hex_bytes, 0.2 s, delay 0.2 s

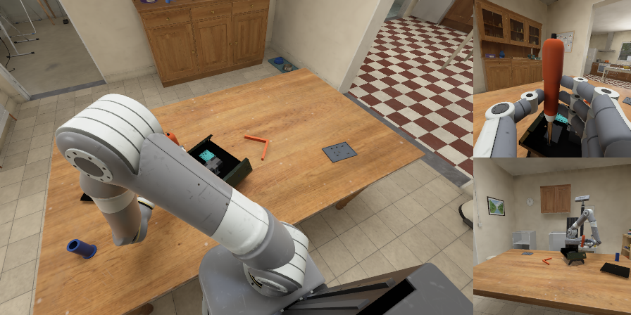R -218 555 449, 33 -6 94, 94 -3 -33, 23, tips 0 -25 175, 30 22 178, 0 21 178, -30 22 178. Base. Camera 776, 0 79 62, 100 0 0

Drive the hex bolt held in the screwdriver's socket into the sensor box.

7F17F380F800800800F24800800800800800800800800800800800800800800800
